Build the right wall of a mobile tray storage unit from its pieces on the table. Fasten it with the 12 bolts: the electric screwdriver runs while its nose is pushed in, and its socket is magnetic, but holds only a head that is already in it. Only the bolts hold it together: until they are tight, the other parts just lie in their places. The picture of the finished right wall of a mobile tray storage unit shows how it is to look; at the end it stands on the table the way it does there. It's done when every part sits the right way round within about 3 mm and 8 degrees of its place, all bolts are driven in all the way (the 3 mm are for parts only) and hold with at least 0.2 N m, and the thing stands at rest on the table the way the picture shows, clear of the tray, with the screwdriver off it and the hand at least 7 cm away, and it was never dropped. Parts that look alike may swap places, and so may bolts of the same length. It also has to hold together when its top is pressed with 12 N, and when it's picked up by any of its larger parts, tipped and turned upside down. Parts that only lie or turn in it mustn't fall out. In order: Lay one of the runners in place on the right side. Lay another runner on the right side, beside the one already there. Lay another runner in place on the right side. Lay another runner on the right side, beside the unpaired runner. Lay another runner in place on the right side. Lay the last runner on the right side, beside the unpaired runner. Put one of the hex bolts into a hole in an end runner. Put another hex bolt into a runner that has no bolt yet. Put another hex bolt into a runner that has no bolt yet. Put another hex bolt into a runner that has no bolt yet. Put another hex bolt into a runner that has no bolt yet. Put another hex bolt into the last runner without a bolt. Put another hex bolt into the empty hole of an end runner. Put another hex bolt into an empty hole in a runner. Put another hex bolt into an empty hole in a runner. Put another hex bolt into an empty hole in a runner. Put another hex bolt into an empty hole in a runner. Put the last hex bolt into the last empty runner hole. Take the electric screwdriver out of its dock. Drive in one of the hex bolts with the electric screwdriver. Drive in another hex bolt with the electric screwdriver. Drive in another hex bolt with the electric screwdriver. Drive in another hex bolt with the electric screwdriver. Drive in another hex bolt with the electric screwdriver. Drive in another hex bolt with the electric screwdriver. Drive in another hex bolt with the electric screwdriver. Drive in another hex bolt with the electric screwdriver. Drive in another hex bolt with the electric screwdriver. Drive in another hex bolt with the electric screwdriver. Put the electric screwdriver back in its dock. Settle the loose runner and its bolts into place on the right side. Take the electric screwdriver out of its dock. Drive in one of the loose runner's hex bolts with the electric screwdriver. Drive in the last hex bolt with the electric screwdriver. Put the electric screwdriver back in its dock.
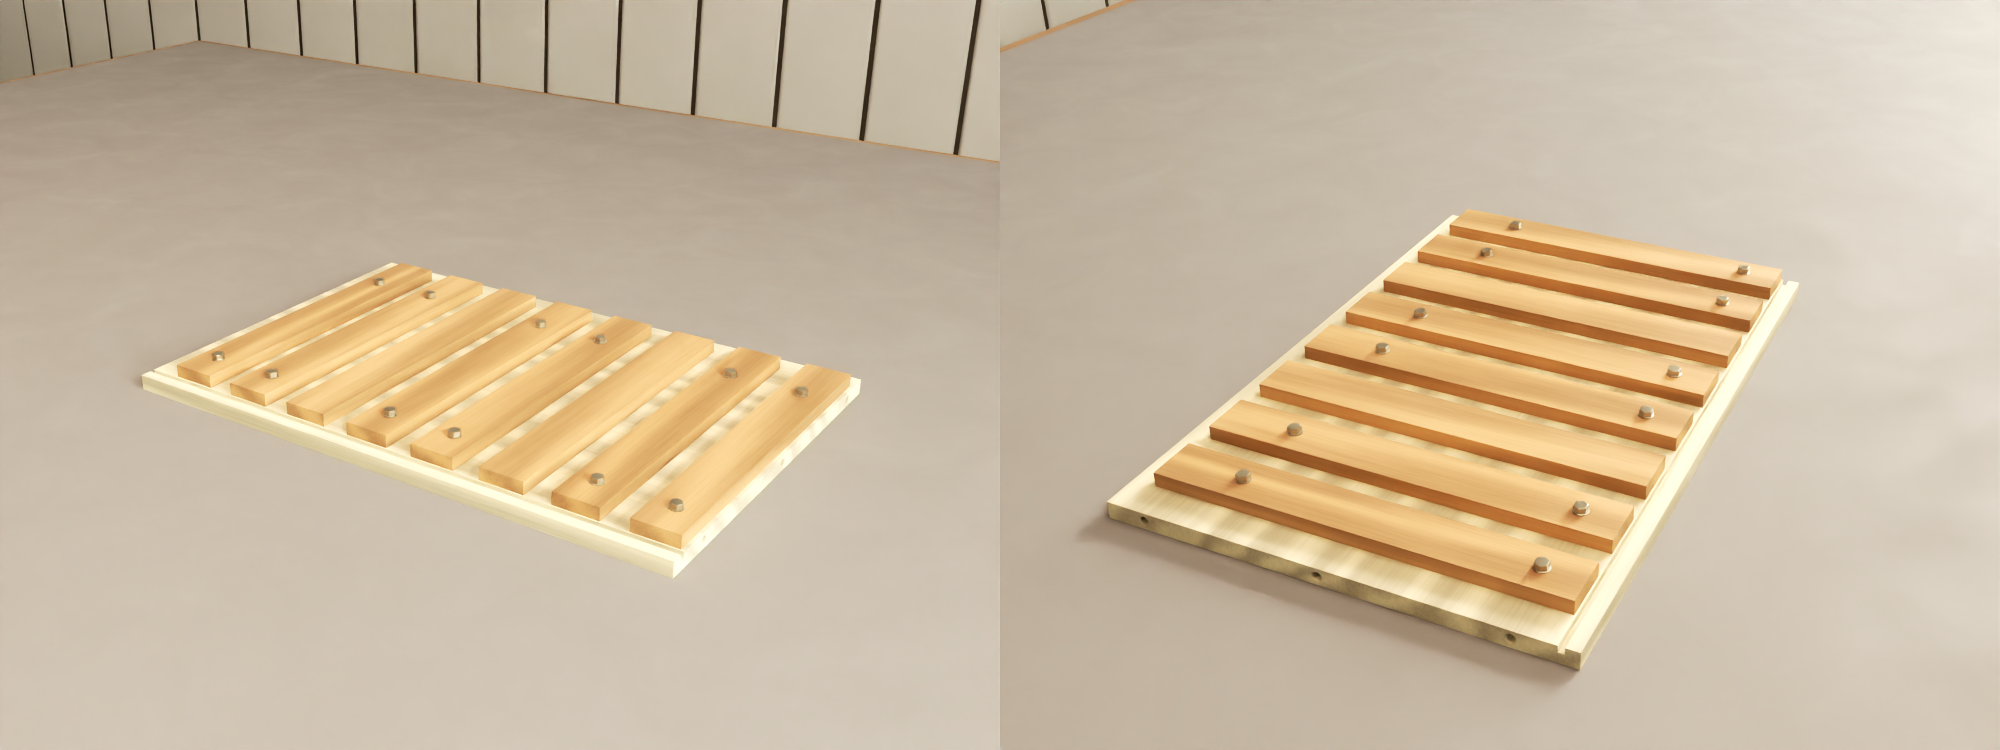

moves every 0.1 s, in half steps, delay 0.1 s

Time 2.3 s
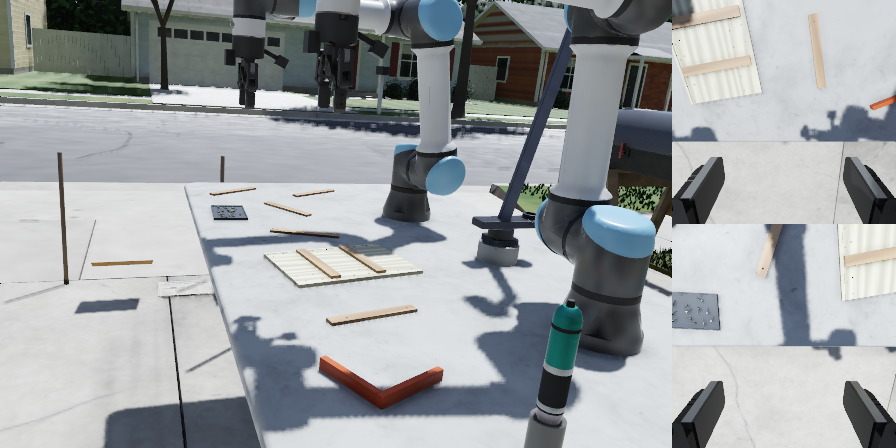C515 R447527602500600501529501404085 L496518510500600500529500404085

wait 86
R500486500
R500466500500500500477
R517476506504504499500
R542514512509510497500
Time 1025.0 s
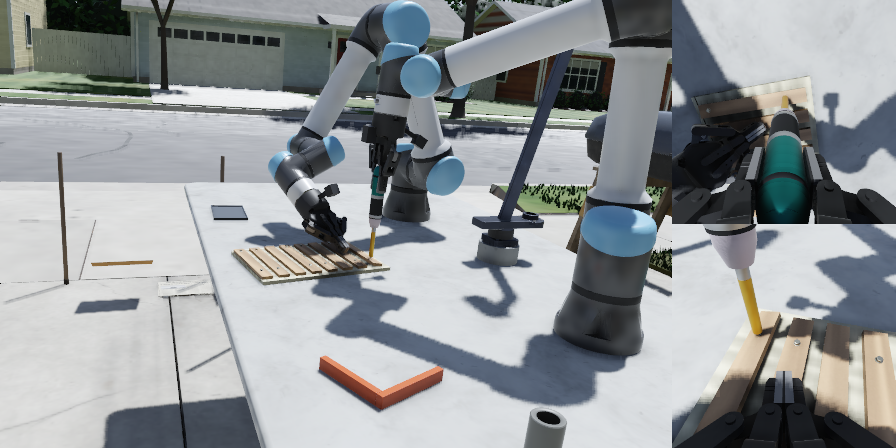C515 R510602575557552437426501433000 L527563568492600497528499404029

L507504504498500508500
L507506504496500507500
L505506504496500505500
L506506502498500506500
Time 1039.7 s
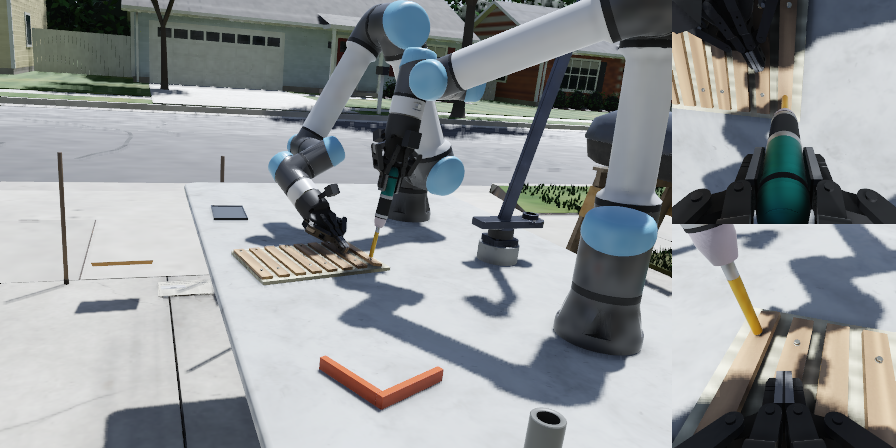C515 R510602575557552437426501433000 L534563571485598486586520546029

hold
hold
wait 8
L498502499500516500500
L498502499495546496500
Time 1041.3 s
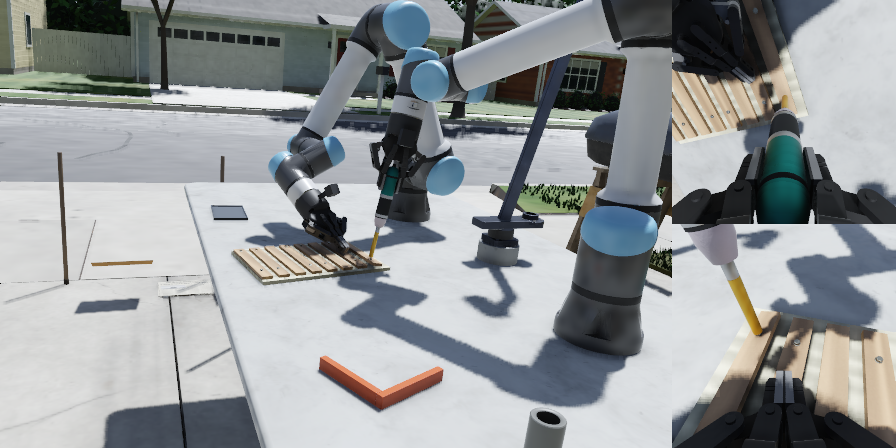C515 R510602575557552437426501433000 L534563571483597485598518506029

L499502502489574494500
L497502501490574493500
L498502499490572493500
L500502500490574493500
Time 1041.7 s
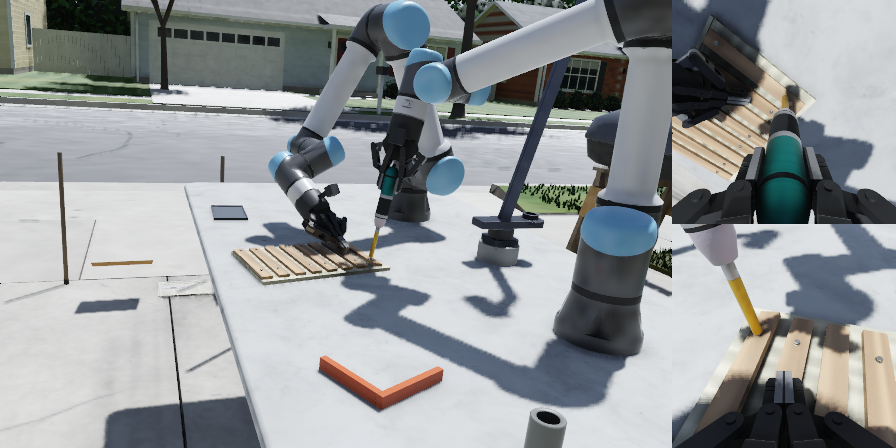C515 R510602575557552437426501433000 L533563571480597487587511452029

L499502502488574492500
L499502502488574492500
L500502500488574492500
L500502500488572492500
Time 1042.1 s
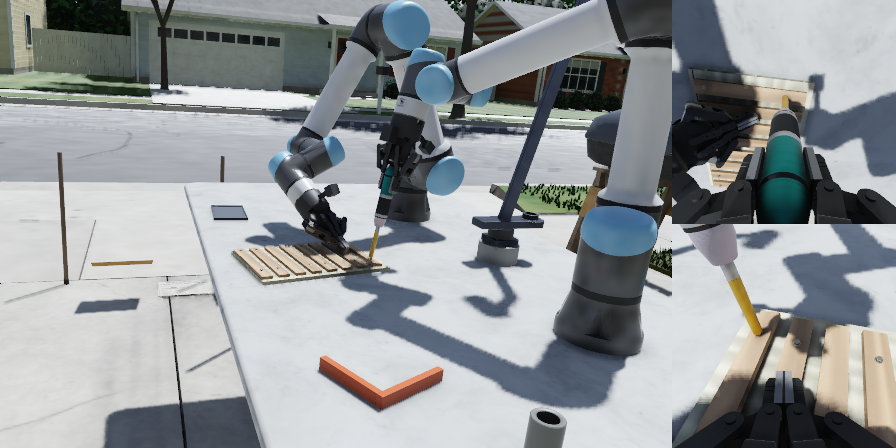C515 R510602575557552437426501433000 L533563571479597489549501413029

L500502500488572492500
L500502500488574492500
L500502500488574492500
L500502500488572492500
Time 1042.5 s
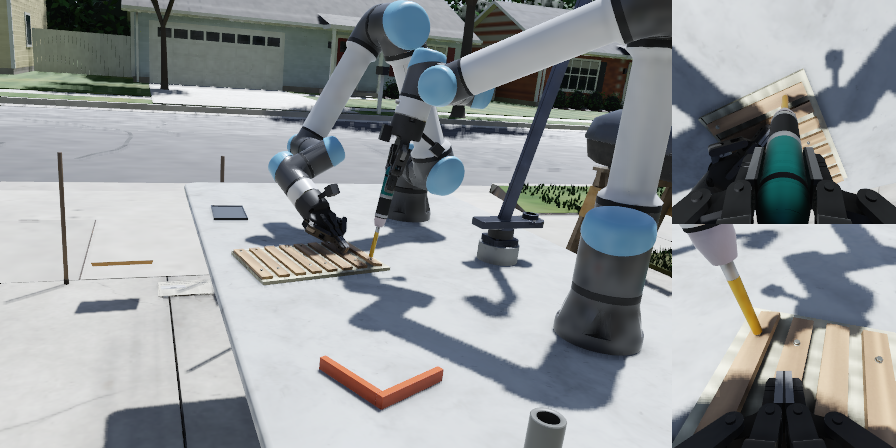C515 R510602575557552437426501433000 L533563571479597492496491401029

L500502500486572491500
L500502500486570491500
L500502500489556494500
L501502498494526498500
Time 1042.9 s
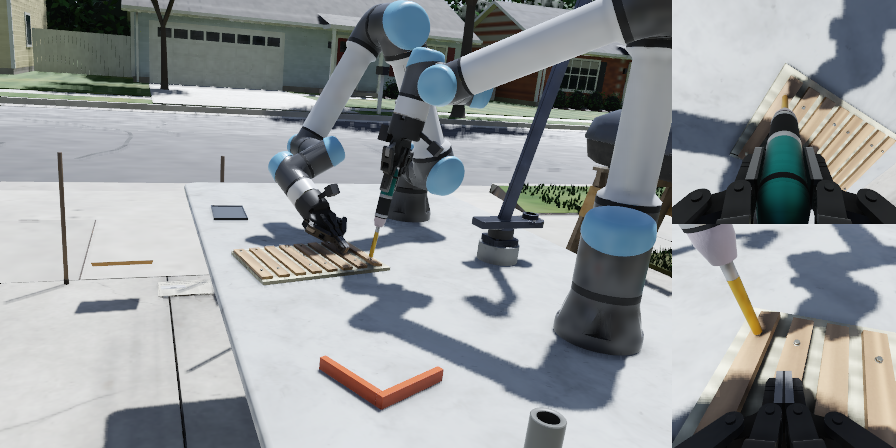C515 R510602575557552437426501433000 L533563571480598494445484418029

hold
hold
L498502499498500499500
hold
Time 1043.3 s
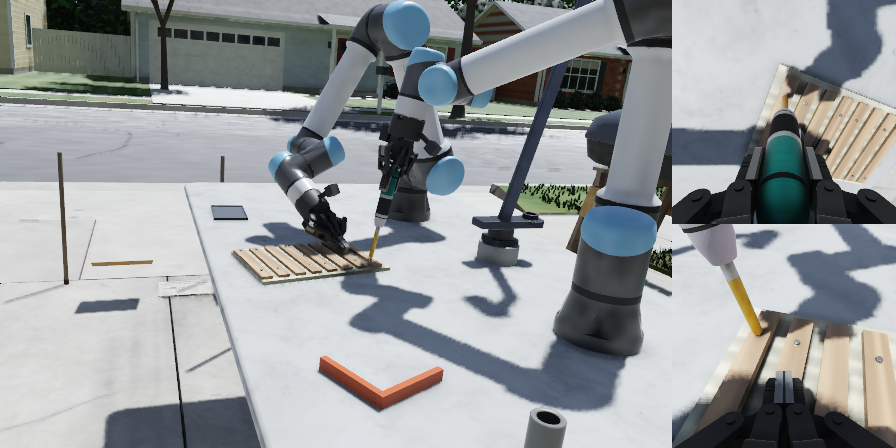C515 R510602575557552437426501433000 L533563571480598494435483426029

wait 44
L500500500
hold
L502496501
L502492501
L502488501
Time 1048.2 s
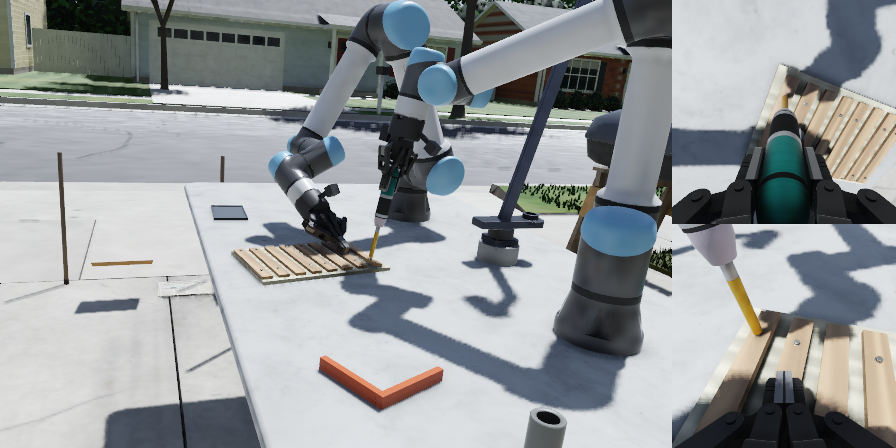C515 R510602575557552437426501433000 L533563571480598494435482426029

L502486501
L501484503
L501484503
L501488503
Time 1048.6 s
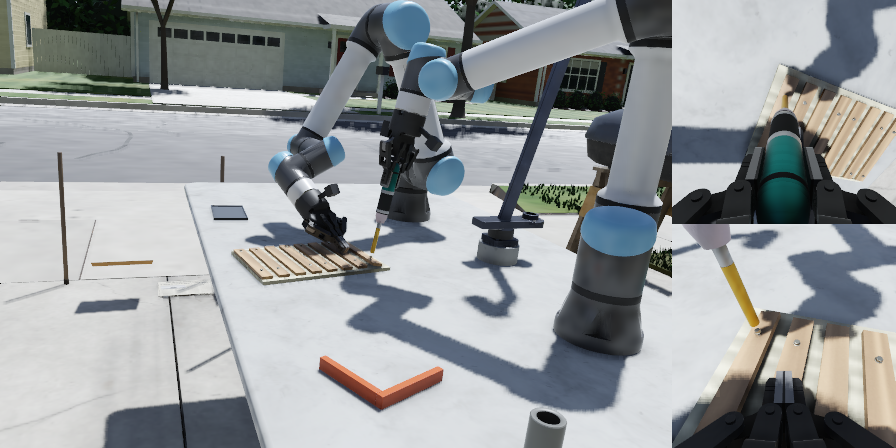C515 R510602575557552437426501433000 L534560572481598494435482426029

L502490501
hold
L500496500
hold
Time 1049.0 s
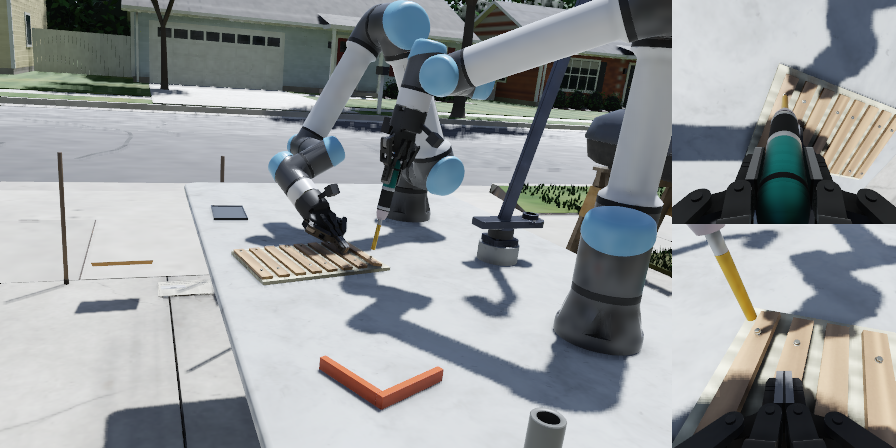C515 R510602575557552437426501433000 L534559572481598494435482426029

hold
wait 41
R502510501 L500488500
L500468500
L503448484500496500500
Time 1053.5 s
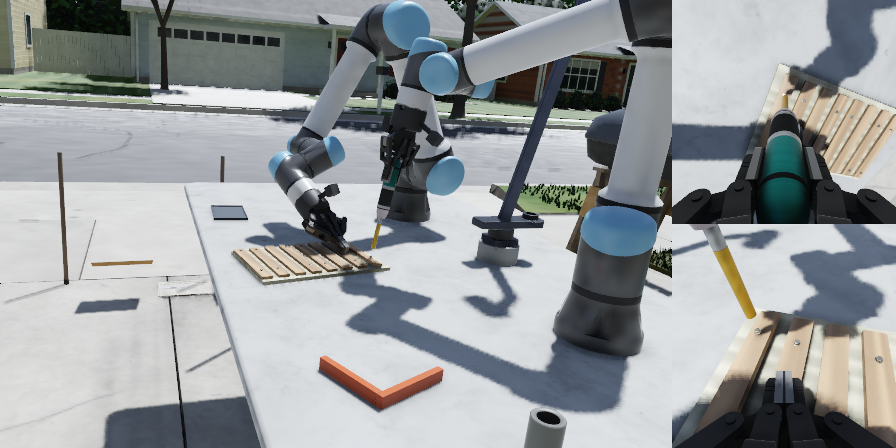C515 R510602575557552437426501433000 L534557572481598494435482426029

R502512501502500501500 L506438456501492498500
L509446427501490496500
L510460409499486496500
L513470401497484495500
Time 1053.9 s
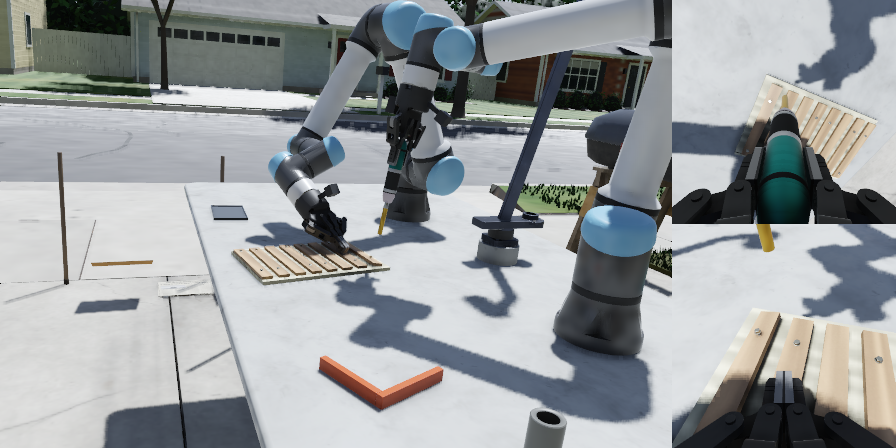C515 R510602575557552437426501433000 L536545560482598494439484422029

L515474395497482495500
L515474394497482495500
L515476394499484496500
L513476393499484496500
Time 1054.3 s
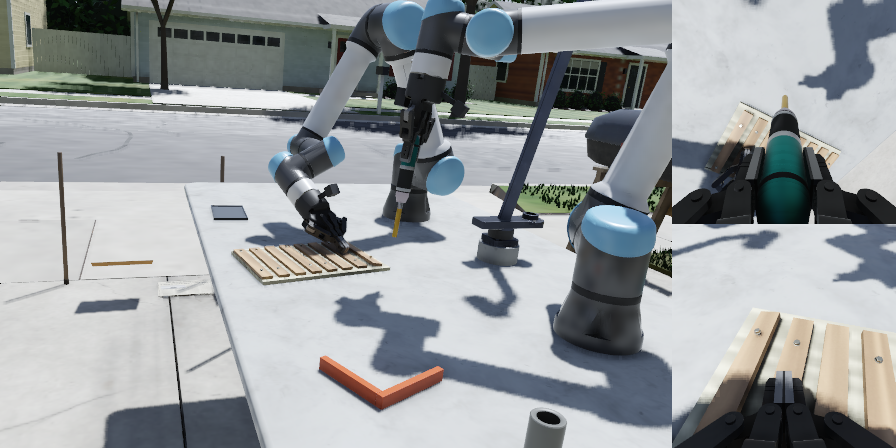C515 R510602575557552437426501433000 L539540538487599492449486415029

L513478395499482496500
L513480393499482496500
L513480393499484496500
L515482394499484496500
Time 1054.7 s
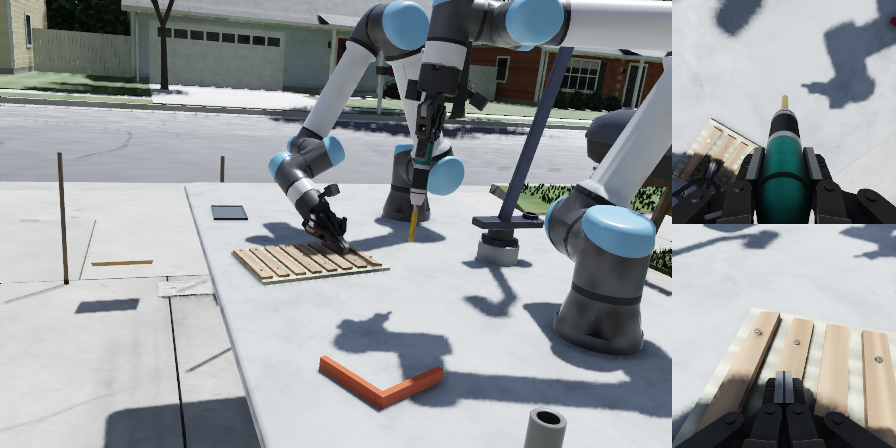C515 R510602575557552437426501433000 L542536515490599492460489409029

L515482394499482496500
L515482395499482496500
L514482391501482498500
L514484391501482498500
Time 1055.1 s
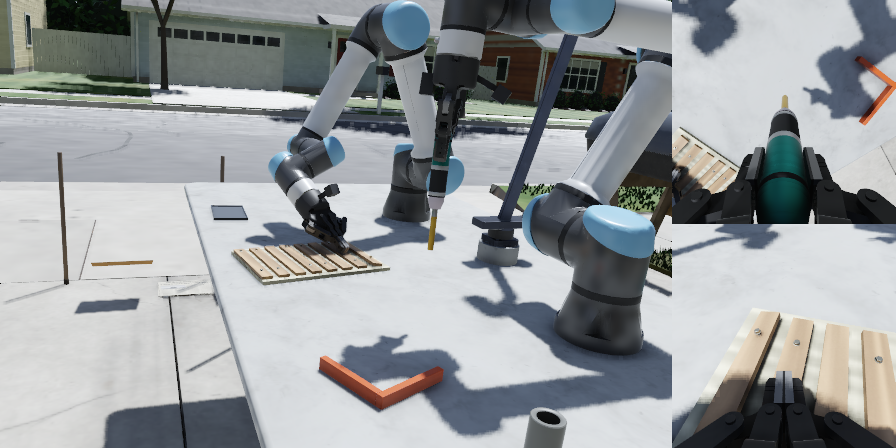C515 R510602575557552437426501433000 L545532492494599492471491405029

L514486391501482496500
L514488391501484496500
L516488392501484498500
L515488389501482498500
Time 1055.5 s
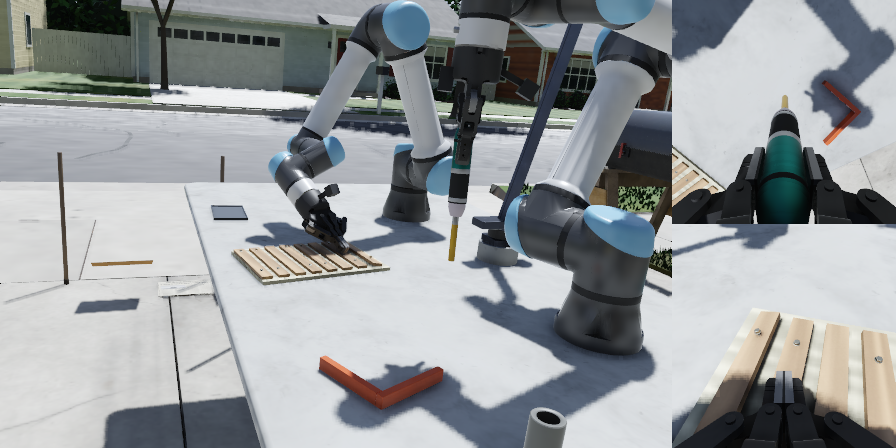C515 R510602575557552437426501433000 L549529469496600494483493402029

L513490393503482499500
L514494391503482499500
L513494393503484499500
L516492392503484499500
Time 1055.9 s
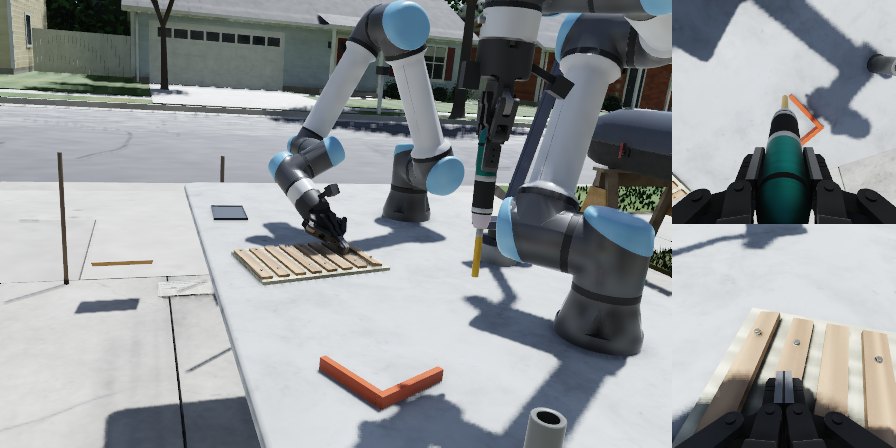C515 R510602575557552437426501433000 L552527446497600496496496400029

L516494392501482498500
L516496392501482498500
L514496391502482501500
L512498390501484503500
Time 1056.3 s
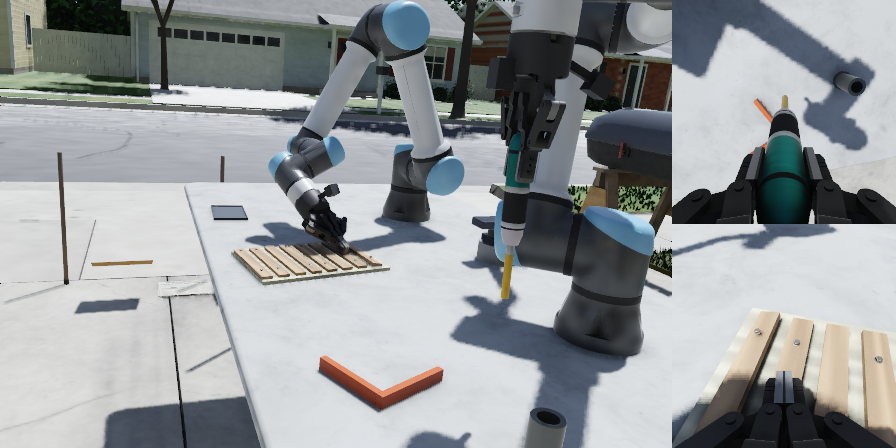C515 R510602575557552437426501433000 L555526422498600498509498400029

L511500394502484501500
L512502399502484501500
L512500409501486503500
L510500423499488502500
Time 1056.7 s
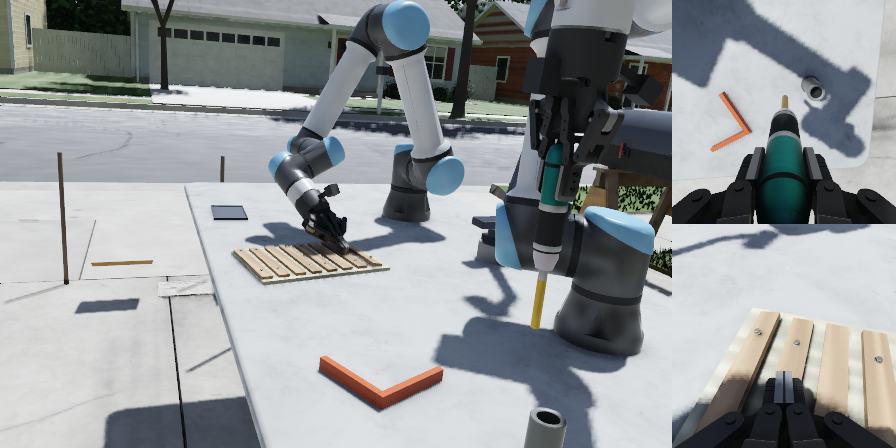C515 R510602575557552437426501433000 L558526400497600500521501402029

L507500439500490500500
L505500453500492500500
L504500468500494500500
L502500482
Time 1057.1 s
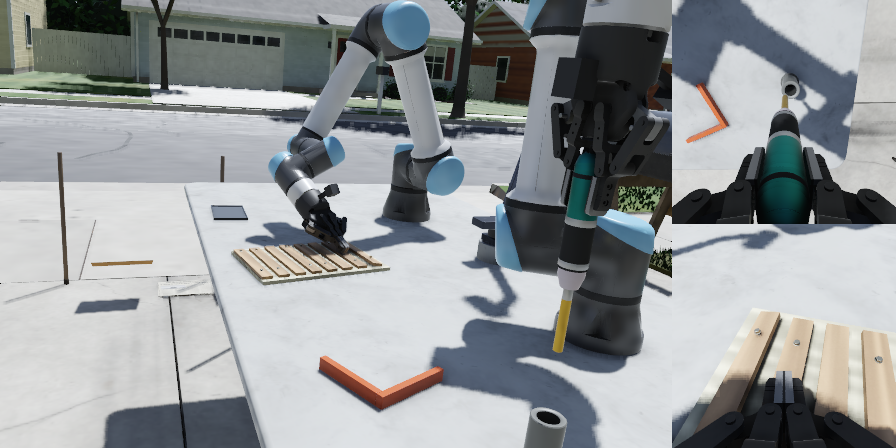C515 R510602575557552437426501433000 L559526387496600500528501404029

R502510501
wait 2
R502512501
L500498500
hold
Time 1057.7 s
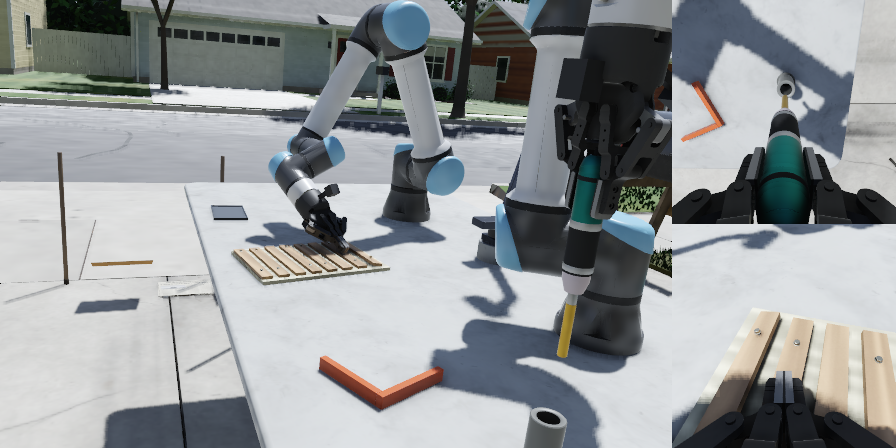C515 R510602575557552437426501433000 L559526386496600500529501404029

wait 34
L500506500
L500524500
L500544500
L500566500
L502580501
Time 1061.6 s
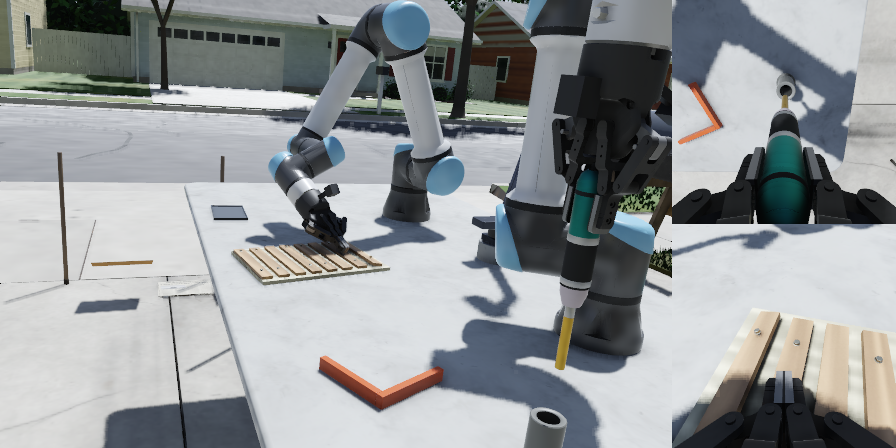C515 R510602575557552437426501433000 L559532386496600500529501404029

L502584501
L500578500
L500568500
L500554500
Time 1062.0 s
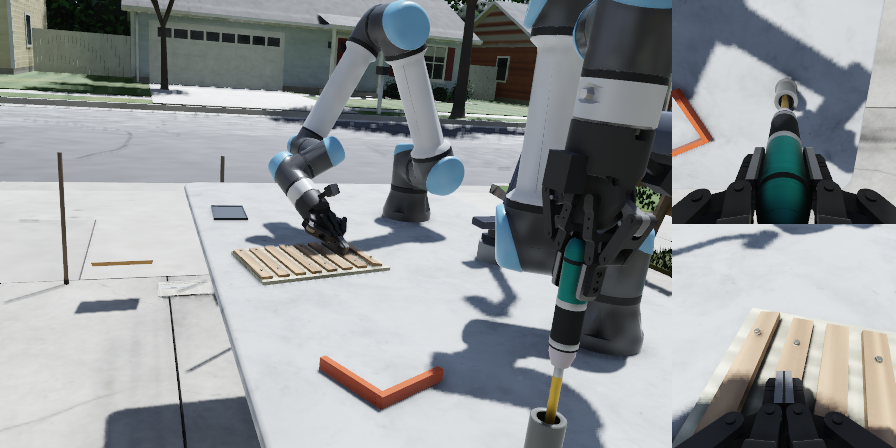C515 R510602575557552437426501433000 L560550386496600500529501404029

L500538500
L500524500
L500514500
L500508500
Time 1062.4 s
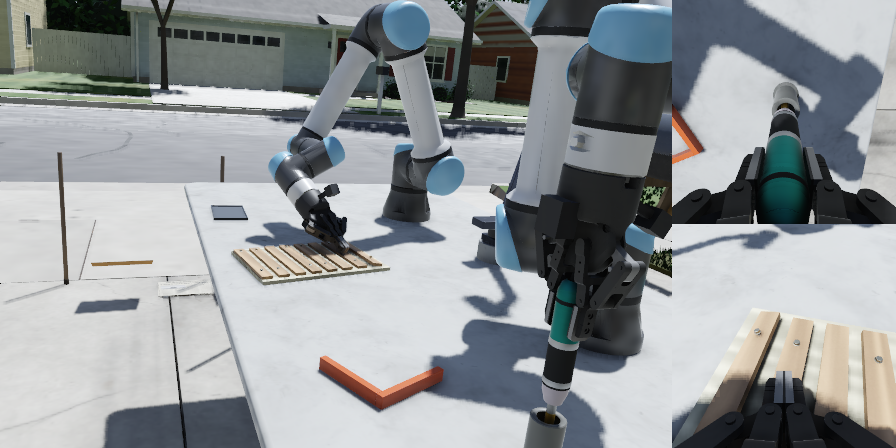C515 R510602575557552437426501433000 L560559386496600500529501404029

hold
hold
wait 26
L500500500
L501504498
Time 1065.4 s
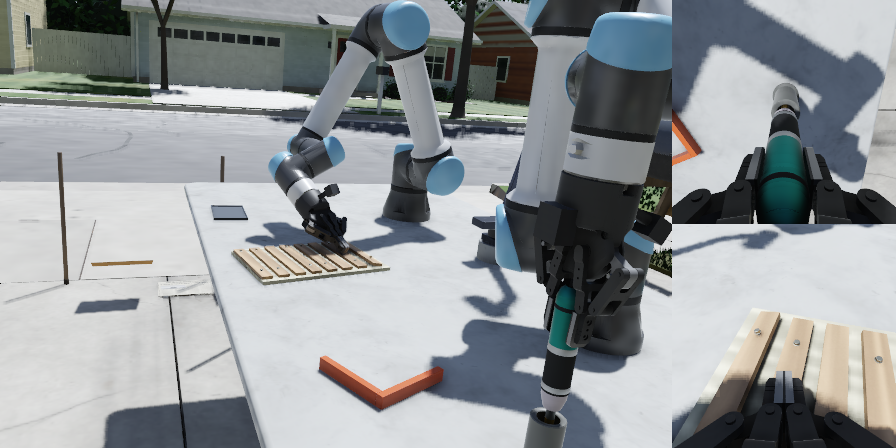C515 R510602575557552437426501433000 L560560386496600500529501404029

L501506498
L500506500
L500506500
L500506500
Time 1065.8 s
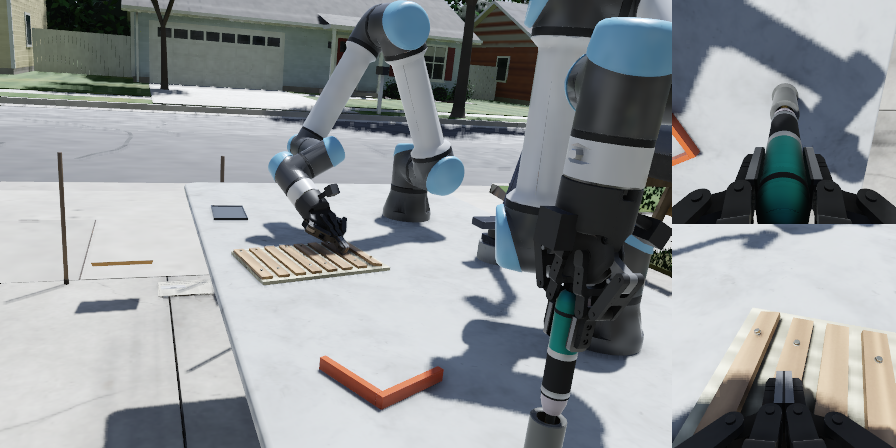C515 R510602575557552437426501433000 L560562386496600500529501404029

L500506500
L500506500
L500506500
L500506500
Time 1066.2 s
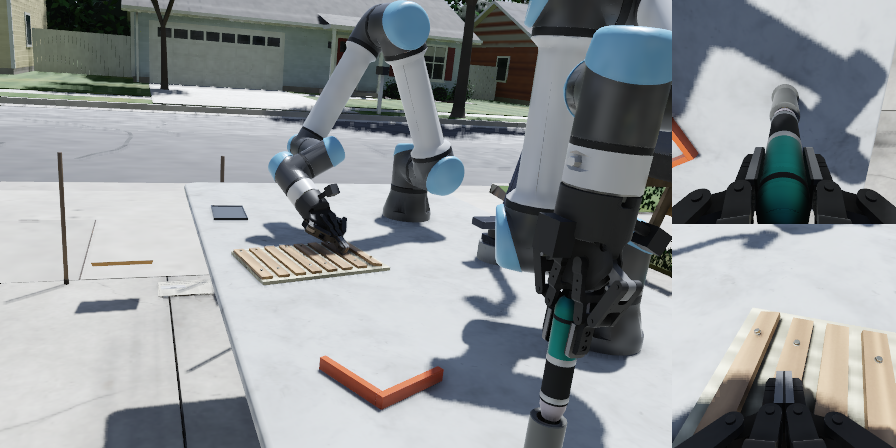C515 R510602575557552437426501433000 L560564386496600500529501404029

L500506500
L500506500500500500500
L500506500
L502508501
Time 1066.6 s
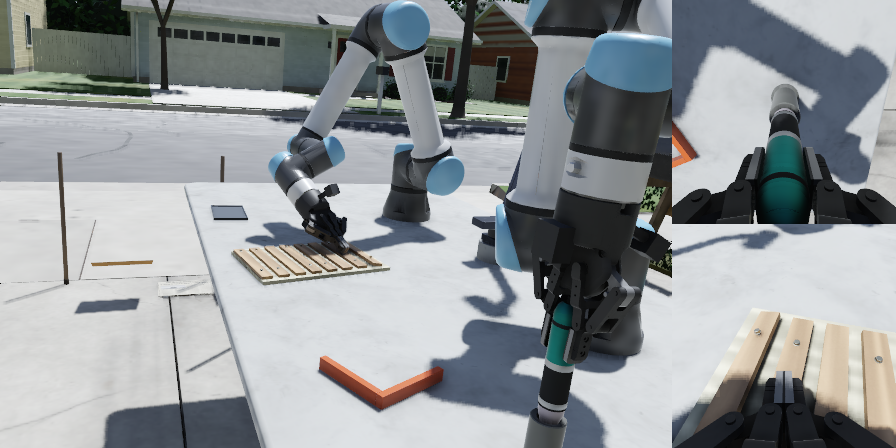C515 R510602575557552437426501433000 L560565386495600500529501404029

L502506501
L500498500500500500500
hold
hold
